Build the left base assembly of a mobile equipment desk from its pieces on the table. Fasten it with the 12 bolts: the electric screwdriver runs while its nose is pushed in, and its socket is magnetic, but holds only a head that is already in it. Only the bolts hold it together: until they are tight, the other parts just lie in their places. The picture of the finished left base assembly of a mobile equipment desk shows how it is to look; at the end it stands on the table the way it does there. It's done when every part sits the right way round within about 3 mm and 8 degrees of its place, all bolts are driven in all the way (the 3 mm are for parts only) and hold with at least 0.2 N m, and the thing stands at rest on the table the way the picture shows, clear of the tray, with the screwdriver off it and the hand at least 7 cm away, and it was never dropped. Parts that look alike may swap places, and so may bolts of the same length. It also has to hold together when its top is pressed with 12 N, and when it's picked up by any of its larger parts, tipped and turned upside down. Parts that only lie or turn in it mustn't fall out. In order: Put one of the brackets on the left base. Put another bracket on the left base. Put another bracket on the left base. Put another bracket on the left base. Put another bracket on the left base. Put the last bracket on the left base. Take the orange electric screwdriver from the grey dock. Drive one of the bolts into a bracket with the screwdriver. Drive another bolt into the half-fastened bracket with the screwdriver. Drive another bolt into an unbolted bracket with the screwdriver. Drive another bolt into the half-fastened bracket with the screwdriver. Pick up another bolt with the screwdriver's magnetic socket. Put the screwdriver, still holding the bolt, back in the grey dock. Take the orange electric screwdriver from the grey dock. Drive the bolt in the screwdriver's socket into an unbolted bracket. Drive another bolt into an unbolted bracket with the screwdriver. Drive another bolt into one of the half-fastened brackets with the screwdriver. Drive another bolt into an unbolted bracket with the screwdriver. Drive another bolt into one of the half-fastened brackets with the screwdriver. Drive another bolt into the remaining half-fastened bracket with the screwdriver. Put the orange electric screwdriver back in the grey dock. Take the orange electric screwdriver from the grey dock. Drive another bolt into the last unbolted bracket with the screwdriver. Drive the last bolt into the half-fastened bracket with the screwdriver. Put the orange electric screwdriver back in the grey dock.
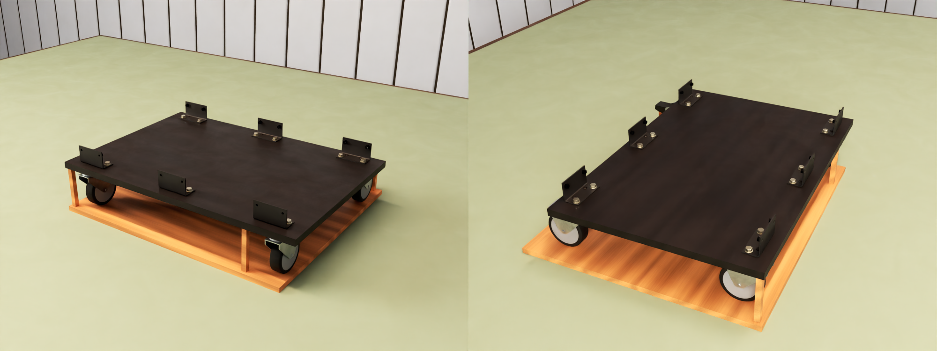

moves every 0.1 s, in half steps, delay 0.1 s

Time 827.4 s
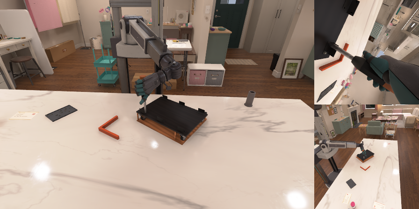C531 R471594439406527522480508402000t565596579i521540585m505532579r489531574l472538572e512568477

hold
hold
hold
hold
hold
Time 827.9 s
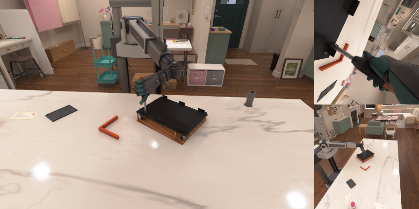C531 R471594439406527522480508402000t565596579i521540585m505532579r489531574l472538572e512568477

R498502498
R500498498
R498496498
hold
hold
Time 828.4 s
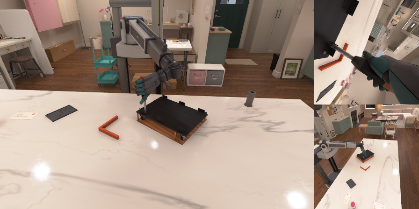C531 R471593439406527522480508402000t565596579i521540585m505532579r489531575l472538572e512568477

R498504498
R498508500
R498510500
hold
R496506499
